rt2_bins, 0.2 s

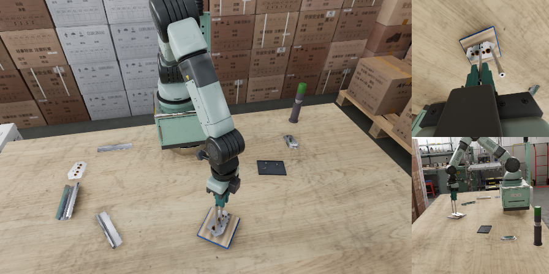R 467 53 162, 0 0 -100, 71 -70 0, 9. Camera 904 -67 800, -75 13 -65, 18 98 -1

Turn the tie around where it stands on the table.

0 127 128 128 128 128 156 255
